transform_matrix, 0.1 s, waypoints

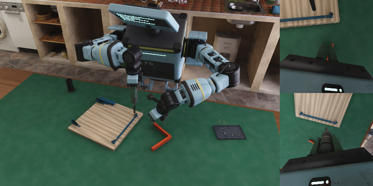R 491 -16 231, 0 -1 -100, -97 -24 1, 35. L 494 87 76, -23 -41 -88, -84 54 -3, 12. Base. Camera 1317 261 889, -76 -23 -60, -27 96 -1
right matrix: 0.237 -0.971 -0.005 0.491 -0.971 -0.237 -0.007 -0.016 0.005 0.006 -1.000 0.231; gripper: 0.035
left matrix: -0.486 -0.843 -0.231 0.494 -0.735 0.537 -0.413 0.087 0.472 -0.031 -0.881 0.076; gripper: 0.012
base: 0.000 0.000 0.000

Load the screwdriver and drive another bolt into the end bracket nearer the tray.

right matrix: 0.259 -0.966 0.001 0.512 -0.966 -0.259 -0.007 -0.010 0.007 0.001 -1.000 0.251; gripper: 0.025
left matrix: -0.520 -0.831 -0.199 0.483 -0.756 0.556 -0.345 0.159 0.397 -0.029 -0.917 0.075
